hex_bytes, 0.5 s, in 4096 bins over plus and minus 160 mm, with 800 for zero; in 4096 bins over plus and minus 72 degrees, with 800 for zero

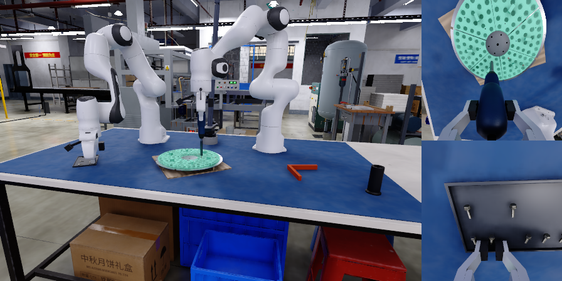R -538 364 1054, 0 100 0, -31 0 95, 10. L -40 159 1049, 1 100 0, -3 0 100, 36. Camera 380, 0 24 97, 100 -1 0

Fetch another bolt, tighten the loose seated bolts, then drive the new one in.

80080080D800800800E6D7FB7F77D6800800800AAC
